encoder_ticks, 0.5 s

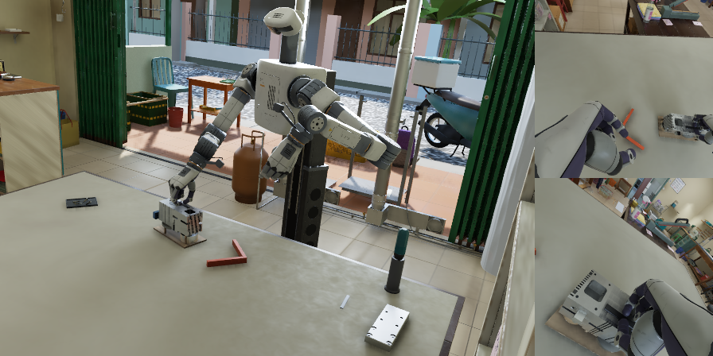R joints 41 -9 -61 74 3 -74 49, 549 170 108, 3 1 -100, 96 27 3, 0, tips 18 37 106, 19 57 107, 7 45 64, -10 43 58, -22 42 52. L joints -36 61 54 120 85 -82 64, 388 437 311, 7 -68 -73, -71 -55 44, 9, tips 15 -29 125, 15 -64 125, 6 -43 74, -10 -40 66, -21 -39 60. Torso joints 761. Base. Camera 1108 1595 778, -50 -80 -34, -86 51 9
2511,1944,1350,2884,2083,1202,2604,0,18,37,106,19,57,107,7,45,64,-10,43,58,-22,42,52,1637,2744,2658,3410,3013,1119,2774,9,15,-29,125,15,-64,125,6,-43,74,-10,-40,66,-21,-39,60,761,0,0,2048

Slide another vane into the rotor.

2476,1922,1401,2882,2038,1202,2559,0,19,40,104,19,55,106,7,45,64,-10,43,58,-22,42,52,1637,2744,2659,3410,3013,1119,2773,9,15,-29,125,15,-65,125,6,-43,74,-10,-40,66,-21,-39,60,761,0,0,2048
